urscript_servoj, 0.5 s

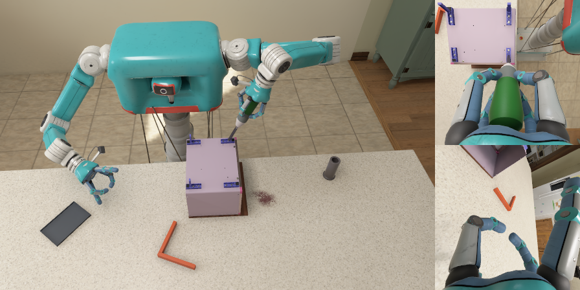R joints 21 41 -9 113 79 -57 43, 502 -191 138, 49 77 -40, 87 -40 29, 12, tips 0 -13 111, 96 0 108, 0 12 111, -96 0 109. L joints 77 92 -40 123 -52 89 -77, 336 277 314, 1 -34 -94, -71 -67 24, 27, tips 0 23 122, 21 0 123, 0 -18 122, -21 0 122. Torso joints 369. Base. Camera 1139 148 1088, -65 2 -76, 5 100 -1
servoj([0.3704, 0.7110, -0.1574, 1.9758, 1.3712, -0.9936, 0.7466]) # right
rq_move(231) # right
set_thumb([0.000, -0.013, 0.111]) # right
set_index([0.096, 0.000, 0.108]) # right
set_middle([0.000, 0.012, 0.111]) # right
set_ring([-0.096, 0.000, 0.109]) # right
servoj([1.3390, 1.6039, -0.7046, 2.1427, -0.9109, 1.5607, -1.3516]) # left
rq_move(200) # left
set_thumb([0.000, 0.023, 0.122]) # left
set_index([0.021, 0.000, 0.123]) # left
set_middle([0.000, -0.018, 0.122]) # left
set_ring([-0.021, 0.000, 0.122]) # left
set_torso([0.369])
set_base([0.000, 0.000, 0.0000])

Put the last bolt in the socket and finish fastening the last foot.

servoj([0.3702, 0.7109, -0.1569, 1.9736, 1.3729, -0.9933, 0.7442]) # right
set_ring([-0.097, 0.000, 0.108]) # right
servoj([1.4656, 1.4658, -0.7442, 2.1607, -0.9823, 1.6780, -1.1778]) # left
rq_move(230) # left
set_thumb([0.000, 0.000, 0.110]) # left
set_index([-0.018, -0.005, 0.093]) # left
set_middle([0.001, 0.020, 0.089]) # left
set_ring([0.016, -0.005, 0.094]) # left
set_base([0.000, 0.000, -0.0001])
